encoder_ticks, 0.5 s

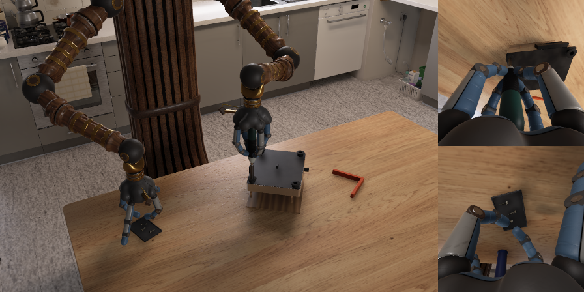R joints 62 64 -111 92 62 -72 171, 623 -356 817, -1 0 -100, -67 -75 0, 15, tips 0 -17 163, 144 0 159, 0 18 163, -146 0 158. L joints 26 54 -71 91 53 -105 53, 699 53 1016, 0 0 -100, -100 2 0, 25, tips 0 22 178, 23 -1 178, 0 -23 178, -22 -1 178. Torso joints 487. Base. Camera 1850 -609 1832, -78 36 -51, 44 90 -4
2757,2772,780,3092,2748,1234,3992,15,0,-17,163,144,0,159,0,18,163,-146,0,158,2339,2667,1235,3087,2654,848,2656,25,0,22,178,23,-1,178,0,-23,178,-22,-1,178,487,0,0,2048

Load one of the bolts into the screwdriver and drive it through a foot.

2756,2771,780,3091,2748,1234,3992,16,0,-18,162,146,0,158,0,18,162,-146,0,158,2333,2667,1234,3075,2654,848,2654,10,1,1,165,-12,-3,154,0,13,154,12,-1,155,487,0,0,2048
